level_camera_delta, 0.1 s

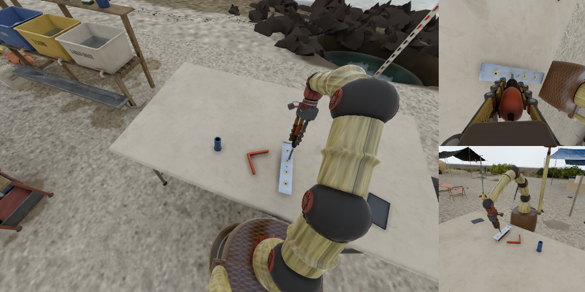R 391 701 475, -9 89 -46, 4 -45 -89, 31. Base. Camera 869, 0 85 53, 100 0 0

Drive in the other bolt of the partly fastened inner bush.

R499492494508495501484
